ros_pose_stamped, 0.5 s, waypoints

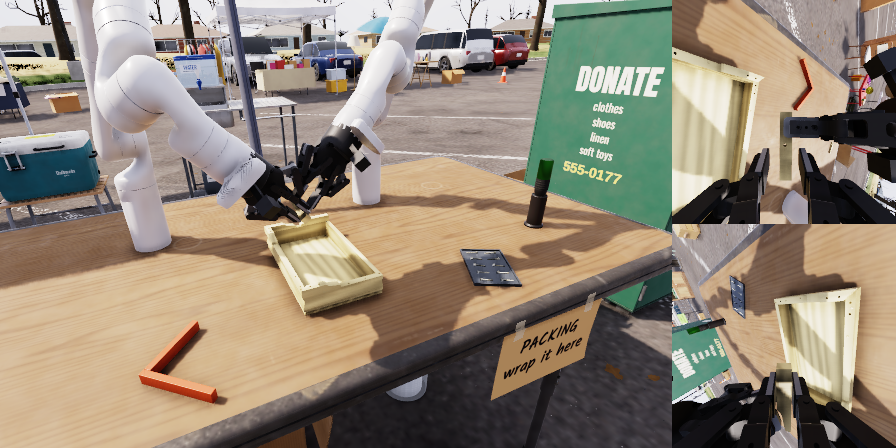R 463 -39 195, -14 68 -72, -18 -73 -66, 15. L 426 0 206, 15 -69 -71, 16 -69 71, 32. Camera 1073 -218 460, -83 35 -43, 41 91 -4
right_pose: {position: {x: 0.4630, y: -0.0391, z: 0.1952}, orientation: {x: -0.925, y: 0.060, z: 0.101, w: 0.362}}
right_gripper: {position: 0.0155}
left_pose: {position: {x: 0.4261, y: -0.0004, z: 0.2055}, orientation: {x: 0.918, y: 0.103, z: 0.040, w: 0.382}}
left_gripper: {position: 0.0320}

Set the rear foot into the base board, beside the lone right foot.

right_pose: {position: {x: 0.4632, y: -0.0393, z: 0.1954}, orientation: {x: -0.925, y: 0.060, z: 0.101, w: 0.362}}
right_gripper: {position: 0.0004}
left_pose: {position: {x: 0.4273, y: -0.0061, z: 0.2018}, orientation: {x: 0.917, y: 0.103, z: 0.041, w: 0.382}}
